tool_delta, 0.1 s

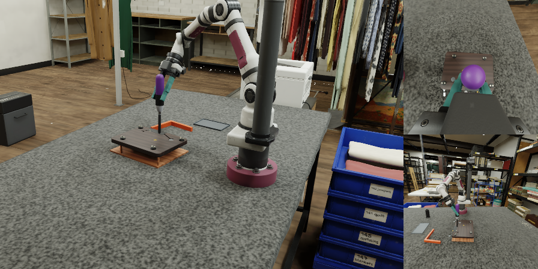R -147 381 1387, -33 82 -46, -82 0 58, 32. Camera 587, 2 36 93, 100 -4 0

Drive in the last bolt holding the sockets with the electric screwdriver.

R498500504500500500468
